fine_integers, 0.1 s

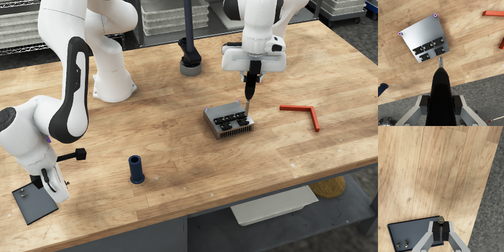R 588 -584 98, 1 25 -97, 98 20 6, 3. L 458 61 249, 8 -3 -100, 34 94 0, 34. Camera 1307 -427 917, -70 22 -68, 30 95 0
58778,-58382,9838,-18745,-23068,-2972,305,45813,6124,24853,5300,30107,-230,3361

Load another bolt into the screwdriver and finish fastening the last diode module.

58120,-53356,11794,-18349,-22156,-4221,478,47802,3505,27253,5304,30124,-233,0
